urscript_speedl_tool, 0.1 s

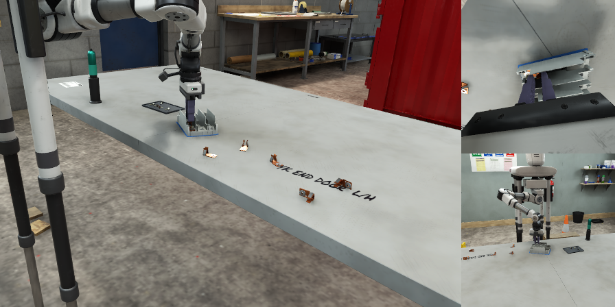R -117 396 1269, 0 100 1, -32 -1 95, 14. Base. Camera 1210, 2 38 92, 100 -4 0

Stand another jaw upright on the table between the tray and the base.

speedl(in_tool([-0.014, -0.049, -0.094, 0.01, 0.09, 0.24]), a=5)
rq_move(222)
set_base([0.000, 0.000, 0.00])
